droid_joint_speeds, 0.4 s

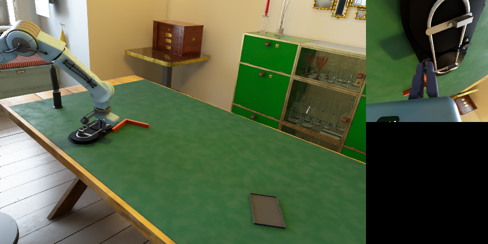R joints 51 56 21 84 -14 54 -72, 550 -317 53, 13 29 -95, -34 91 23, 6. Torso joints 493. Base. Camera -98 -1344 640, 69 59 -42, 67 -73 8

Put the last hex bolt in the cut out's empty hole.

[0.02, 0.08, 0.02, 0.00, -0.01, -0.05, -0.07, 1.00, 0.000, 0.000, 0.000, 0.000]
